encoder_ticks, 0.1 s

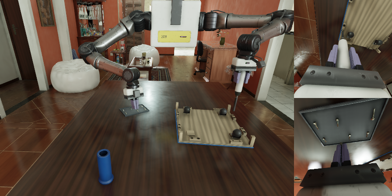R joints 42 53 -76 115 -134 68 -147, 415 -232 44, 19 11 -97, -51 86 0, 2. L joints 93 58 -109 116 83 -73 -122, 461 284 214, 3 -1 -100, 0 -100 1, 30. Torso joints 376. Base. Camera 1295 -159 466, -92 -1 -39, -1 100 1
2521,2656,1184,3359,527,2822,379,2,3108,2705,807,3362,2994,1214,665,30,376,0,0,2048

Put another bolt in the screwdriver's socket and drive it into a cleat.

2530,2639,1191,3347,549,2861,416,0,3110,2705,807,3361,2995,1213,663,1,376,0,0,2048
